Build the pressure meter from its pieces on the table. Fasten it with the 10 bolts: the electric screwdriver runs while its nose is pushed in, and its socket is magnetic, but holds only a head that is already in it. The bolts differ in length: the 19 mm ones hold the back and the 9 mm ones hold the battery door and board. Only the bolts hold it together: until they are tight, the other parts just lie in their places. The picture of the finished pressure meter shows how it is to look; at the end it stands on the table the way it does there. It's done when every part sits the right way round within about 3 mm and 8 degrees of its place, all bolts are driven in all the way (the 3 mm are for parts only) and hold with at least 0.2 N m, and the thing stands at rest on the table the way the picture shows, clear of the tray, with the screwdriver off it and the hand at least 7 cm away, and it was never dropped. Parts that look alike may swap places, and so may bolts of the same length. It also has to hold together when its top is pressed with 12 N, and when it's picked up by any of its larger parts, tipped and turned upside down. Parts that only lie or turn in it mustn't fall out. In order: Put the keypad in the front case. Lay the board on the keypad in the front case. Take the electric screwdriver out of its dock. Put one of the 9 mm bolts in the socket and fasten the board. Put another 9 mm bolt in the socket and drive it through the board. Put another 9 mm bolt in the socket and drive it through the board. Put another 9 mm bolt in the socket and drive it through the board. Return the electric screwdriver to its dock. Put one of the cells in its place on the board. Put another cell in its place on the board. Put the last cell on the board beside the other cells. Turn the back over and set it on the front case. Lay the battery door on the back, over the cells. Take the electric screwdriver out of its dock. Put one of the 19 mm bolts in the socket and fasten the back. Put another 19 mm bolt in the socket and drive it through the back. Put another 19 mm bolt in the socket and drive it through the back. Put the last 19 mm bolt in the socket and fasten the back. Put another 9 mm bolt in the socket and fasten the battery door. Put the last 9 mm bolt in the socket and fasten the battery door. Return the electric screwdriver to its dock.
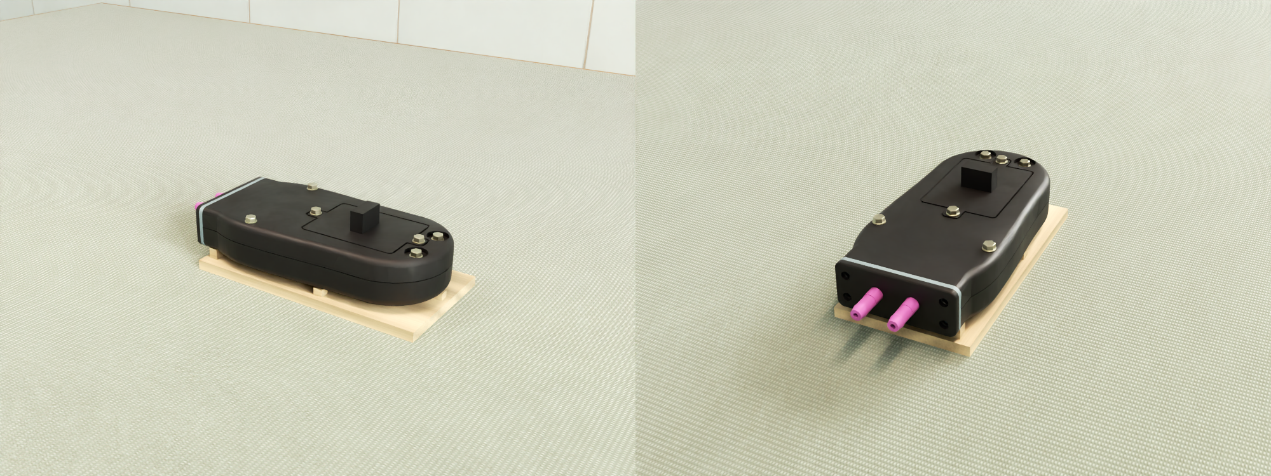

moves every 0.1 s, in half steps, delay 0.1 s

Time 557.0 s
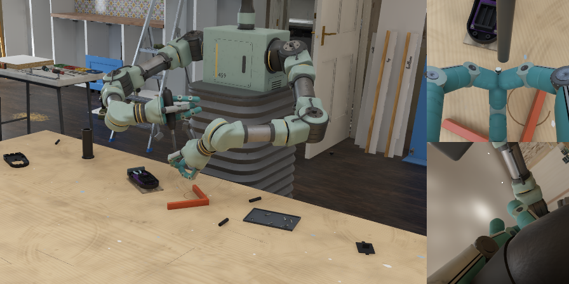C517 R486602674598482498505518598026t500527634i513513655m485508656e417601744 L475650663447563556541461583000t500509631i507496631m493496631e574608651

Rt505508493
Rt505508493i501496500
Rt505508493m500497499
Rt505508493i500496500m500496499
Rt505508493
Rt505508493i499496499
Rt505508493m500496500
Rt505508493i499496499
Rt505508493
Rt505508493i499497500
Rt505508493m500496499
Rt505508493
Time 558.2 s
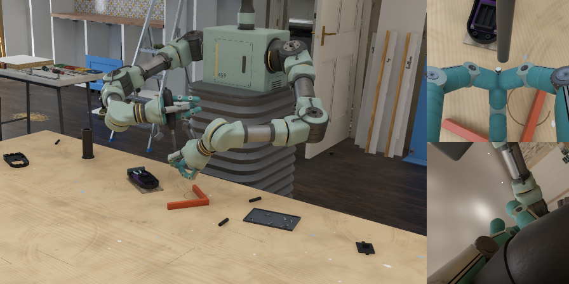C517 R486602674598482498505518598025t500527634i513512655m485508655e417601744 L475650663447563556541461583000t500509631i507496631m493496631e574608651

Rt505508493
Rt505508493
Rt505508493m500496500
Rt505508493i500497500
Rt505508493 Li496503496
Rt505508493
Rt505508493i500497499
Rt505508493m500495499
Rt505508493i499496499
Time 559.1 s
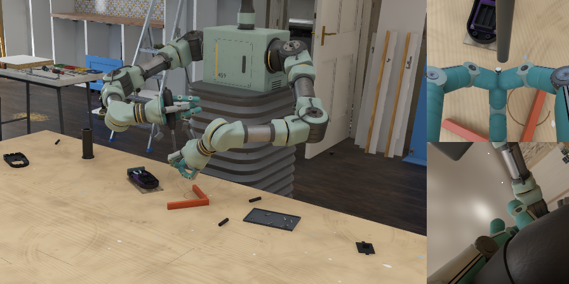C517 R486602674598482498505518598026t500527634i513512655m485508656e417601744 L475650663447563556541461583000t500509631i507496631m493496631e574608651

Rt505508493m501495499
Rt505508493i498496499
Rt505508493
Rt505508493
Rt505508493i498496499
Rt505508493
Rt505508493m500496499
Rt505508493
Rt505508493i500497500
Rt505508493m500496500
Rt505508493i501497501
Rt505508493i502498501
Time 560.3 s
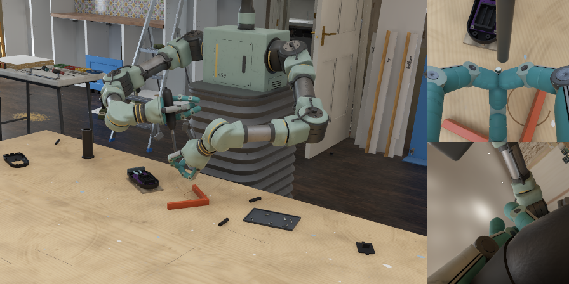C517 R486602674598482498505518598024t500527634i512512655m485508655e417601744 L475650663447563556541461583000t500509631i507496631m493496631e574608651

Rt505508493i503499501m499497500
Rt505508493i503499501
Rt505508493
Rt505508493i502498500
Rt505508493i499496499
Rt505508493i498495499
